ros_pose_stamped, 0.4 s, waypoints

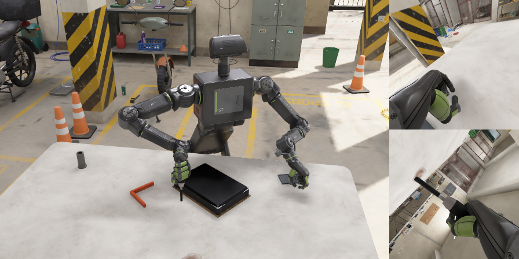R 499 -418 234, 57 -82 2, 82 57 0, 0, tips 35 63 103, 20 37 69, 5 34 70, -9 31 64, -22 31 60. L 500 199 35, 23 -19 -95, -82 -57 -8, 2, tips 18 -35 106, 18 -60 108, 6 -43 74, -10 -40 66, -21 -39 60. Base. Camera 1748 -711 1147, -84 27 -47, 31 95 -1
right_pose: {position: {x: 0.4988, y: -0.4183, z: 0.2337}, orientation: {x: 0.323, y: 0.621, z: -0.331, w: 0.633}}
right_gripper: {position: 0.0000}
right_thumb: {thumb_x: 0.0351, thumb_y: 0.0629, thumb_z: 0.1031}
right_index: {index_x: 0.0202, index_y: 0.0367, index_z: 0.0689}
right_middle: {middle_x: 0.0055, middle_y: 0.0344, middle_z: 0.0696}
right_ring: {ring_x: -0.0090, ring_y: 0.0313, ring_z: 0.0641}
right_little: {little_x: -0.0221, little_y: 0.0315, little_z: 0.0597}
left_pose: {position: {x: 0.5005, y: 0.1990, z: 0.0353}, orientation: {x: 0.872, y: -0.465, z: 0.148, w: 0.032}}
left_gripper: {position: 0.0017}
left_thumb: {thumb_x: 0.0178, thumb_y: -0.0347, thumb_z: 0.1062}
left_index: {index_x: 0.0182, index_y: -0.0596, index_z: 0.1078}
left_middle: {middle_x: 0.0064, middle_y: -0.0431, middle_z: 0.0740}
left_ring: {ring_x: -0.0096, ring_y: -0.0401, ring_z: 0.0661}
left_little: {little_x: -0.0210, little_y: -0.0393, little_z: 0.0597}
base: {forward: 0.0000, left: 0.0000, turn_left: 0.000}

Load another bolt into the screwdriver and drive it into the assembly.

right_pose: {position: {x: 0.4999, y: -0.4185, z: 0.2336}, orientation: {x: 0.324, y: 0.623, z: -0.330, w: 0.631}}
right_thumb: {thumb_x: 0.0347, thumb_y: 0.0650, thumb_z: 0.1019}
right_index: {index_x: 0.0192, index_y: 0.0447, index_z: 0.0580}
right_middle: {middle_x: 0.0049, middle_y: 0.0464, middle_z: 0.0596}
right_ring: {ring_x: -0.0092, ring_y: 0.0414, ring_z: 0.0483}
right_little: {little_x: -0.0213, little_y: 0.0407, little_z: 0.0503}
left_pose: {position: {x: 0.5008, y: 0.1988, z: 0.0351}, orientation: {x: 0.872, y: -0.465, z: 0.147, w: 0.032}}
left_thumb: {thumb_x: 0.0178, thumb_y: -0.0346, thumb_z: 0.1062}
left_index: {index_x: 0.0179, index_y: -0.0601, index_z: 0.1077}
left_middle: {middle_x: 0.0063, middle_y: -0.0435, middle_z: 0.0734}
left_ring: {ring_x: -0.0097, ring_y: -0.0404, ring_z: 0.0654}
left_little: {little_x: -0.0213, little_y: -0.0390, little_z: 0.0590}
base: {forward: -0.0399, left: 0.0232, turn_left: 0.005}
